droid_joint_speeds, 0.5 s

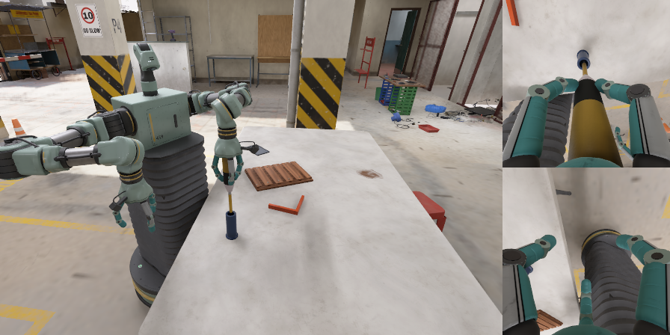R joints 102 66 -98 118 -120 110 20, 411 -340 169, -1 0 -100, -100 7 1, 96, tips 0 -56 147, 48 28 147, -49 28 147. L joints 106 -4 -95 60 -110 109 -9, 556 -84 253, 4 -4 -100, 80 -60 6, 30, tips 0 23 145, 18 -10 145, -21 -14 146. Torso joints 306. Base. Camera 1091 -642 702, -55 69 -47, 79 62 0

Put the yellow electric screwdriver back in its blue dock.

[0.00, 0.00, 0.00, 0.00, 0.00, 0.00, 0.00, 0.32, 0.000, 0.000, 0.000, 0.000, 0.000, 0.000, 0.000, 0.000, 0.000, -0.23, 0.03, -0.05, 0.12, -0.09, -0.21, 0.19, 0.90, 0.000, 0.000, 0.000, 0.000, 0.000, 0.000, 0.000, 0.000, 0.000, 0.000, 0.000, 0.000, 0.000]
